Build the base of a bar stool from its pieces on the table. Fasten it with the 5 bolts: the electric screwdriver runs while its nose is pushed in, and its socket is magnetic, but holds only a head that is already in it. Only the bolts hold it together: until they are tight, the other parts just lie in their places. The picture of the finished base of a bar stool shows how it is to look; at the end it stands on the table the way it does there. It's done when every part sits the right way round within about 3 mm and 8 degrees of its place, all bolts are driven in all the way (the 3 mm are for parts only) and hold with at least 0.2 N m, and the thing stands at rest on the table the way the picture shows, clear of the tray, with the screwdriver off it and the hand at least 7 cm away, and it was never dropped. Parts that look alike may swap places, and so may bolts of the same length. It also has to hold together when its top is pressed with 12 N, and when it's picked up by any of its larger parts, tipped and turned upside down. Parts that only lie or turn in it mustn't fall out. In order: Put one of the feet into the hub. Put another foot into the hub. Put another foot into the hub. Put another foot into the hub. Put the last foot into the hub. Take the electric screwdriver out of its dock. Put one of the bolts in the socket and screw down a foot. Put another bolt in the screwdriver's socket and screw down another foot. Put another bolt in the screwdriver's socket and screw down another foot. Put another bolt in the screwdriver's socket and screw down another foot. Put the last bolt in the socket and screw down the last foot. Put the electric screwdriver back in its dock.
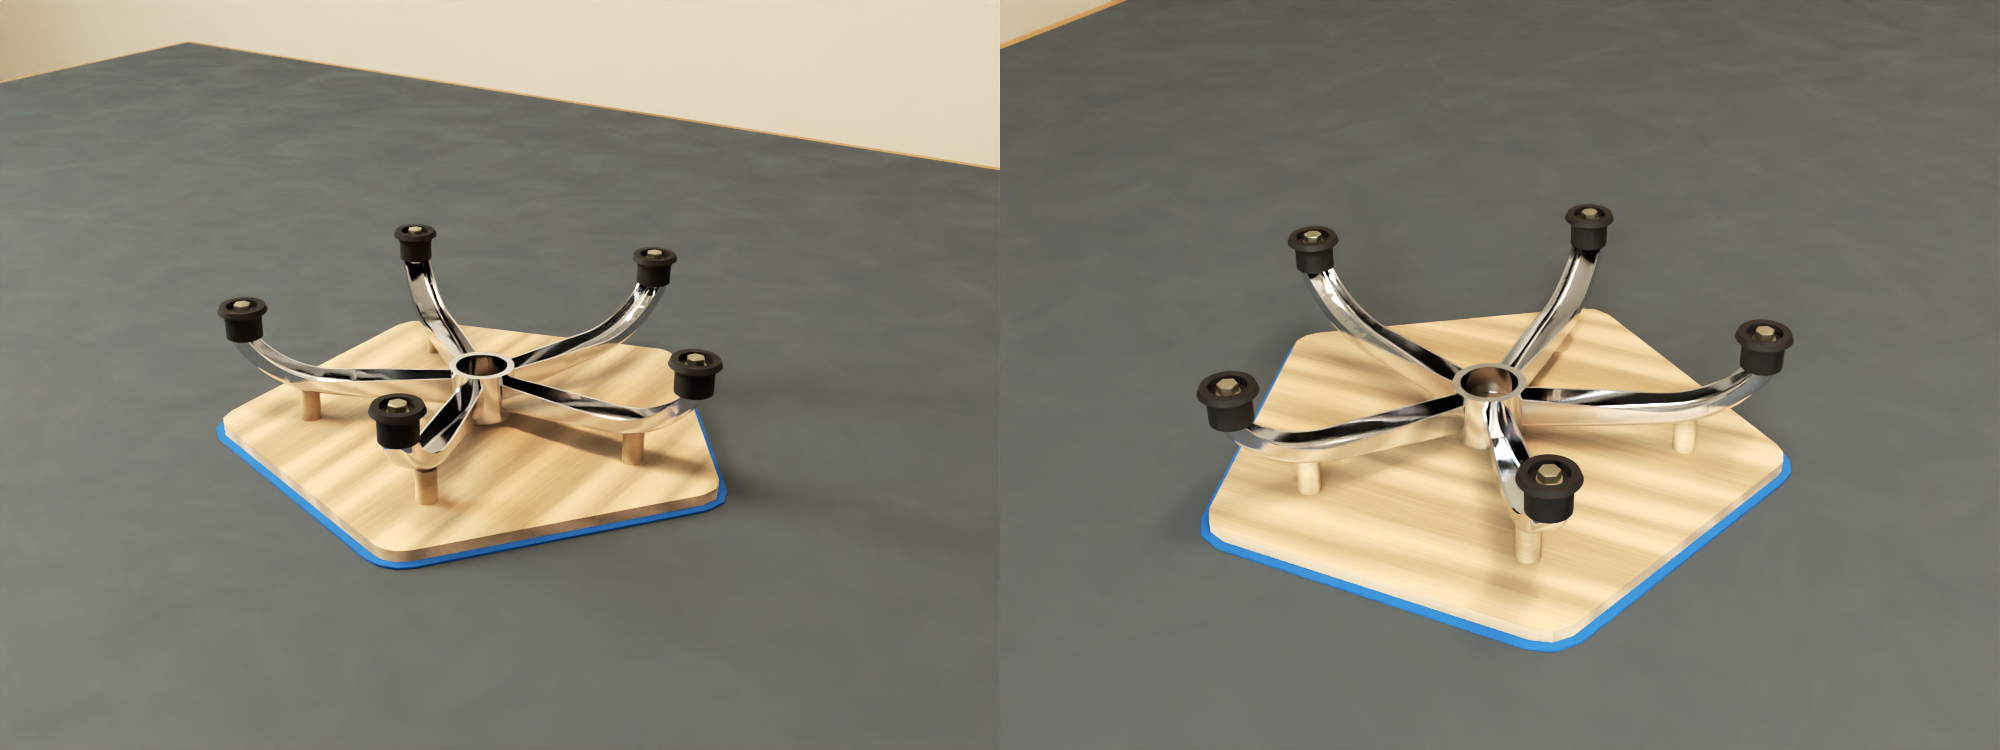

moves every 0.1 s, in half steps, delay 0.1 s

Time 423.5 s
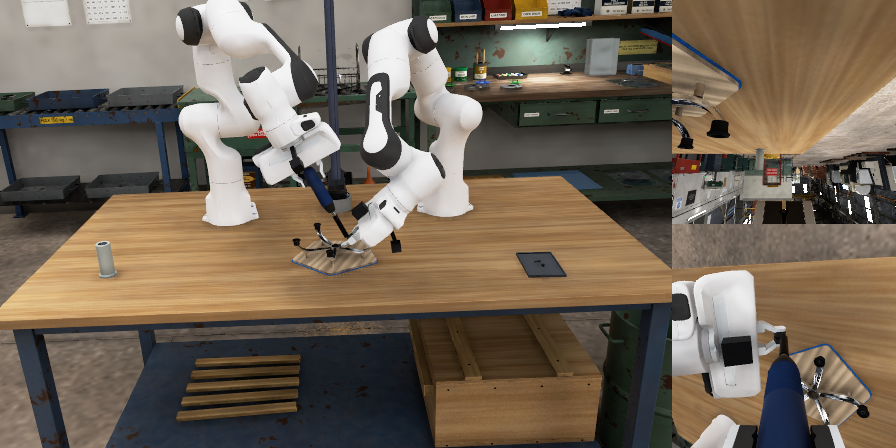C521 R480614622544590501410544500031e411525723 L499654623424565499501500400002e540543713

R496492502
hold
hold
hold
hold
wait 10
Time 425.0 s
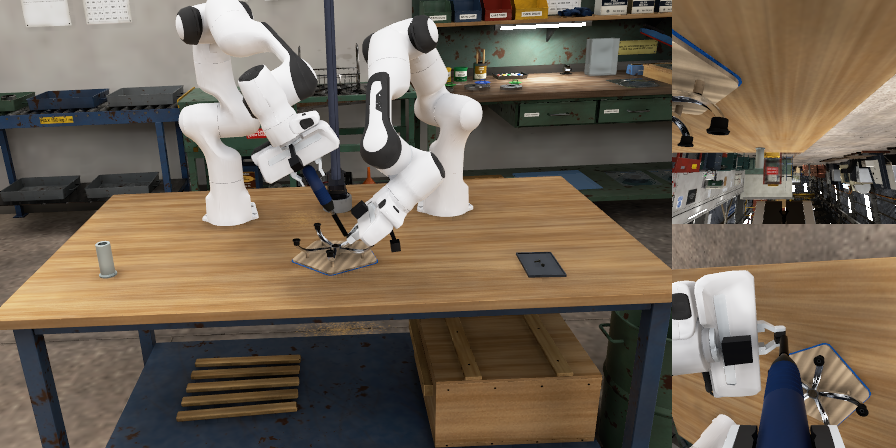C521 R479613622544590501410544500031e411524724 L499653623423564499501500400002e540543713

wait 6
L500502500500500500524
hold
hold
hold
hold
hold
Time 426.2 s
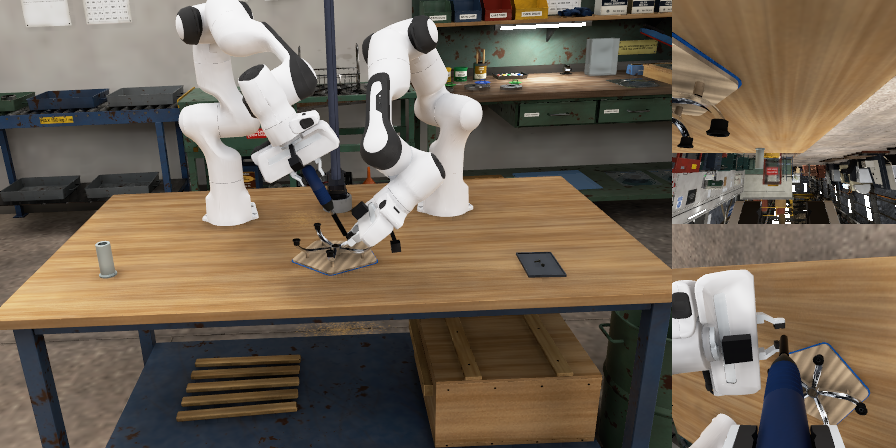C521 R479613623544590501410544500031e411524724 L499654623423564499501500400026e540543713

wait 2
L503498500
L511490499
L525484498
L546480503496504499500
R502500501 L563482507490510496485
R505500507500500503500 L574488509481518494500e523480510
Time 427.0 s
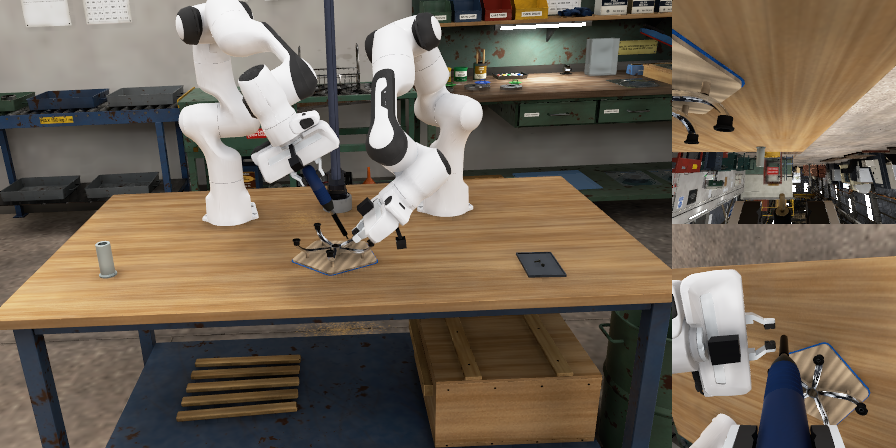C521 R479613623544590501410544500031e411525724 L504651623424565499500499400026e543540714

R509500514499500510500 L576498511474524490500
R516498522498500520500 L574508512470528489500
R520500528499500528500 L570512511468532488500
R525502535501498535500 L567512511469534486500
R525504538501498541500 L563510510469534486500
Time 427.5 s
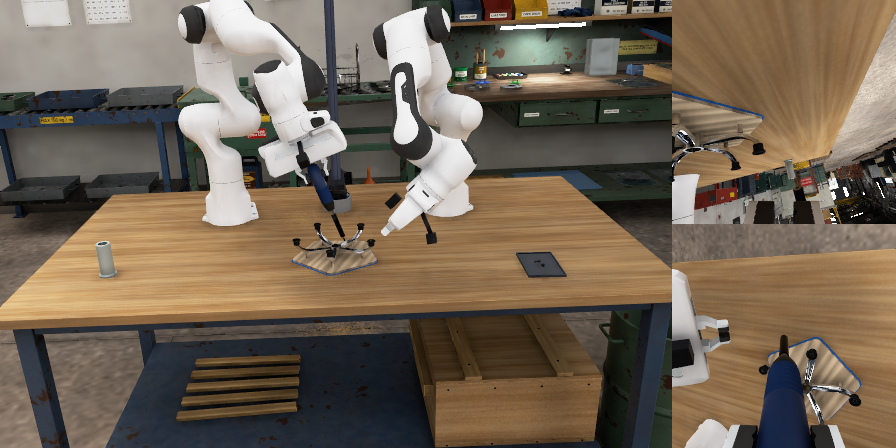C521 R482613627531595500405531500031e413524725 L523651626429570499477476406011e549536715

R523506534501500538500 L564512509469534486500
R519512530501500533500 L563512507469536486500e504498501
R517522523501500520500 L560512507469538486500
R514528518499498510500 L556512509469540486500
R506526508 L556512509471540485500
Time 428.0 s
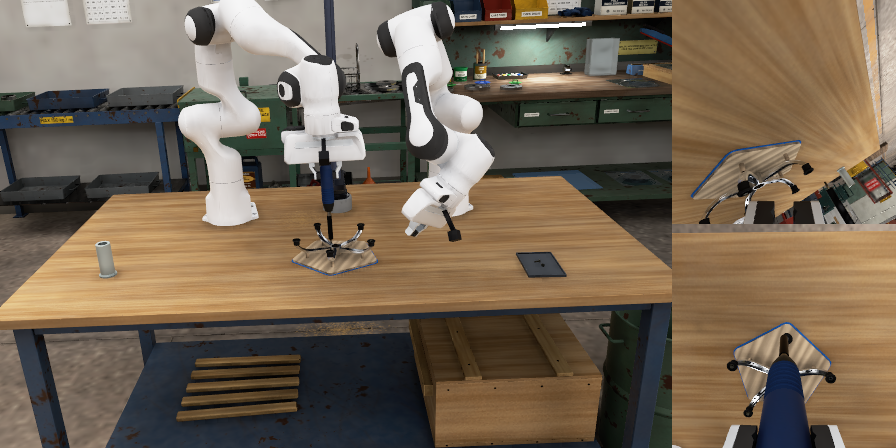C521 R487616635501600501400501500031e417525724 L539654629438578500445456429011e552535716

R502518501 L554512508472540486500
R500508500 L553514506472540486500
R500502500 L553514506475542486500
L552512508475542486500
L552510508475544486500e503498500
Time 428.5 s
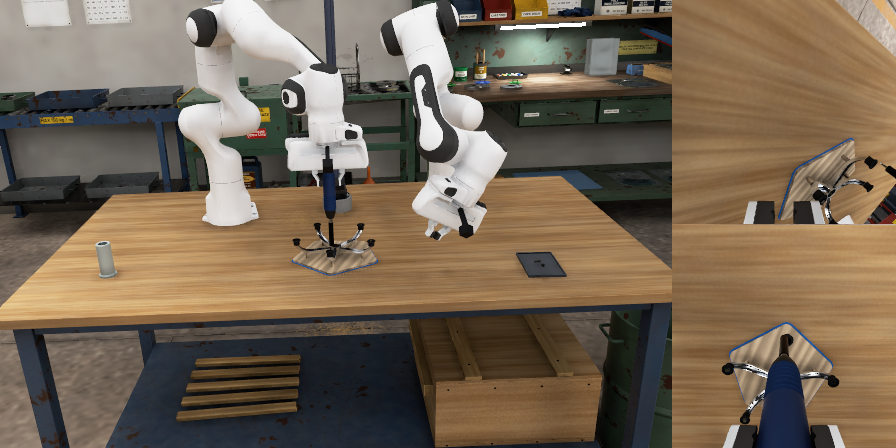C521 R488621636500600500400500499031e418526723 L554657631448585500419451468011e554534715

L553508509476544485500
L552510511478544486500
L556510509479544487500
L554512508481546486500
L554512508481546486500e500504494
